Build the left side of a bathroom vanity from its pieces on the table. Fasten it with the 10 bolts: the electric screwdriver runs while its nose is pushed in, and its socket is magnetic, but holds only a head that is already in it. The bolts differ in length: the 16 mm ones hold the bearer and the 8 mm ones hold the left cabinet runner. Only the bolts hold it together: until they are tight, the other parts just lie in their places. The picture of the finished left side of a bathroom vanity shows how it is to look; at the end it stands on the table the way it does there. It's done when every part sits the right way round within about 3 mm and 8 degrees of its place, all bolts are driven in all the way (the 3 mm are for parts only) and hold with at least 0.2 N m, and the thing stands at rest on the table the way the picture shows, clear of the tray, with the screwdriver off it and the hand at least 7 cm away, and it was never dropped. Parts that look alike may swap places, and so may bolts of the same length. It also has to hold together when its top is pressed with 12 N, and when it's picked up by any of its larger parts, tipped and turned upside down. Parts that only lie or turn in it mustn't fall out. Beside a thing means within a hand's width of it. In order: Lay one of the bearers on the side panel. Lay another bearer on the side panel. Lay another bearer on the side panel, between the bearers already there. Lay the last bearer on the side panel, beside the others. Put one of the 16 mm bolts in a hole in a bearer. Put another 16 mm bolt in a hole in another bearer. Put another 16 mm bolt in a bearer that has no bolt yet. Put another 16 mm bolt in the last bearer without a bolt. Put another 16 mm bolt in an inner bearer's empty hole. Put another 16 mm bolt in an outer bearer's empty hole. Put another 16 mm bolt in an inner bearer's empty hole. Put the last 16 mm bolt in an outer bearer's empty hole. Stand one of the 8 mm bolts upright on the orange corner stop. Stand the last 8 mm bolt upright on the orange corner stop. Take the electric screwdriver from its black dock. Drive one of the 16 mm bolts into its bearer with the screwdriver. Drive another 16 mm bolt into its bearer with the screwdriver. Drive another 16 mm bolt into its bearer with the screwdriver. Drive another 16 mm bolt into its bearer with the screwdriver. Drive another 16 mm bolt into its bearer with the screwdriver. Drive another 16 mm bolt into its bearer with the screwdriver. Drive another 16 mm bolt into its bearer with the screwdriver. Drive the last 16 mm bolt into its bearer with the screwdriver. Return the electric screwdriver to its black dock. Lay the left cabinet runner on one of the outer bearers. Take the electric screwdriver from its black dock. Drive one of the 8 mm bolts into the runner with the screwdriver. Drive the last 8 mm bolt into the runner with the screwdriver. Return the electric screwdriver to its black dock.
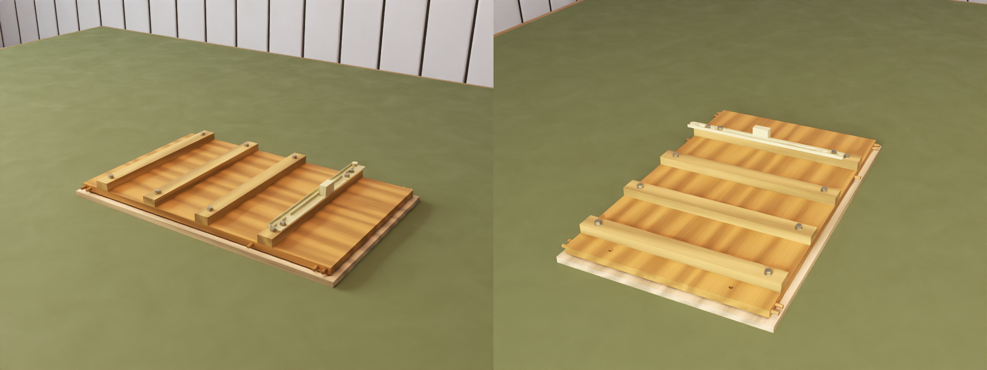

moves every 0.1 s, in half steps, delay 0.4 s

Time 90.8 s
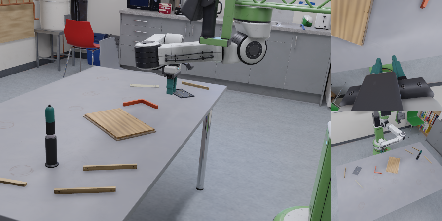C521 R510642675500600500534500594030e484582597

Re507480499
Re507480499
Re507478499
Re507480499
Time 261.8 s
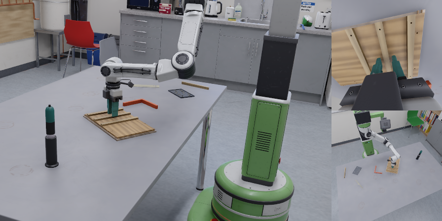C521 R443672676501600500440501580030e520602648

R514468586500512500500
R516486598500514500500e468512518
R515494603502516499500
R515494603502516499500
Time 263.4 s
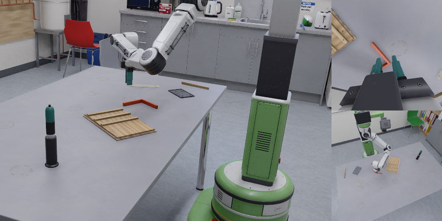C521 R457655749502600499476502597030e484606672

R553500589502518499500e459496578
R558498588501518502500e460492582
R562498584501518502500
R567500580502518499500
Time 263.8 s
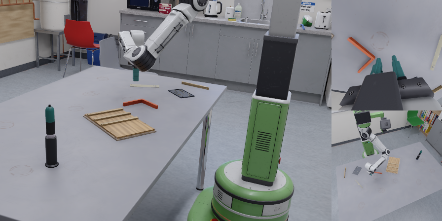C521 R466655769501600499489501599030e474607688

R571504576502518499500e501510584
R574506576501516502500
R577506573501516502500
R582508569500518500500
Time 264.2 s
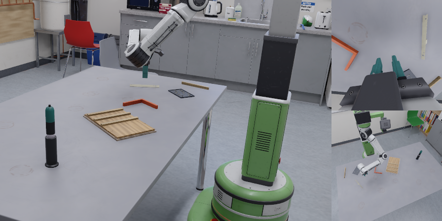C521 R481655789501600499504501600030e469607706

R581508565500518500500e518502582
R584508563503516500500
R582508561503516500500
R584510560502516499500e529496579
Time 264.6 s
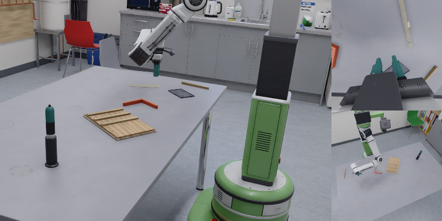C521 R496656803501600499515501599030e472609725

R582510558502516499500
R585508556503516500500
R588508556501516502500
R588508553500516500500e543484580
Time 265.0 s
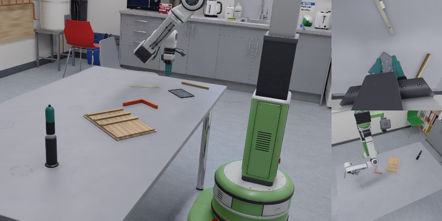C521 R514658816501600499527501596030e477608743

R588506553502516499500
R585504556503516500500
R583512555502516499500
R576522553502514499500
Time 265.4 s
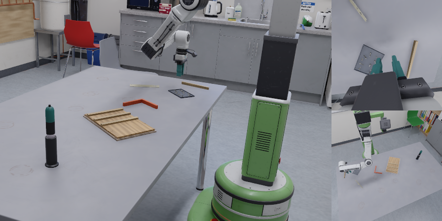C521 R533660828500600498538502593030e487606760

R558536539502510499500
R538544525503506500500
R519542513
R508536503502502499500
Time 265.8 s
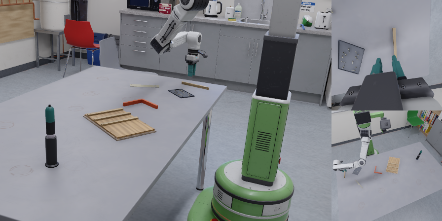C521 R551663839501600498548501588030e499602774

R501524502
R498516501
R498508501
hold
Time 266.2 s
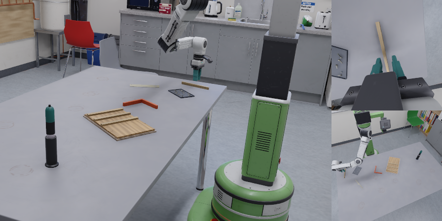C521 R557672842501600499551501586030e506602777

hold
hold
hold
hold
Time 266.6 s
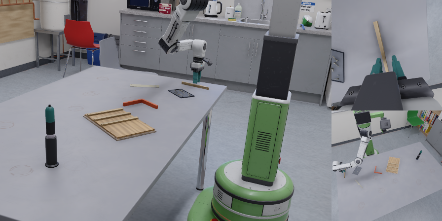C521 R557674842501600499551500586030e507603777

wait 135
R497500500500500503500
R494498500
R497498500501502502500
hold
R500500500500500500500
hold
hold
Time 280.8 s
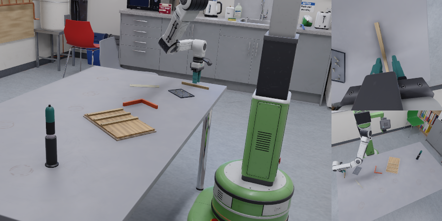C521 R556674843500600500551500586030e507602777

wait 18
R499504498
R499510498
R498516501
R501518504
R504514507
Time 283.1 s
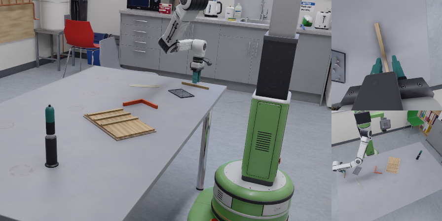C521 R556674842500600500551500586030e507603777

R506504510
R506498510
R506498510
R504500507
